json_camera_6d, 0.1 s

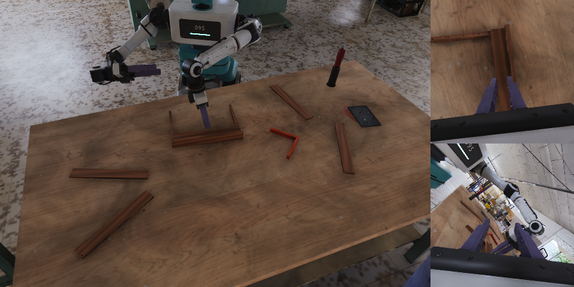R -258 -320 1323, 99 -7 -8, -8 -3 -100, 62. L -36 -88 1297, 19 74 65, 19 62 -76, 25. Base. Camera 1693, 0 -71 -70
{"right": {"position": [-0.258, -0.320, 1.323], "rotation": [-0.067, -0.997, 0.035, -0.082, -0.030, -0.996], "gripper": 0.062}, "left": {"position": [-0.036, -0.088, 1.297], "rotation": [0.963, -0.267, 0.022, 0.189, 0.618, -0.763], "gripper": 0.025}, "base": [0.000, 0.000, 0.000]}

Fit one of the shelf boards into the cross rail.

{"right": {"position": [-0.258, -0.320, 1.322], "rotation": [-0.065, -0.997, 0.035, -0.083, -0.029, -0.996], "gripper": 0.062}, "left": {"position": [-0.038, -0.081, 1.308], "rotation": [0.964, -0.267, 0.019, 0.179, 0.591, -0.787], "gripper": 0.025}, "base": [0.000, 0.000, 0.000]}
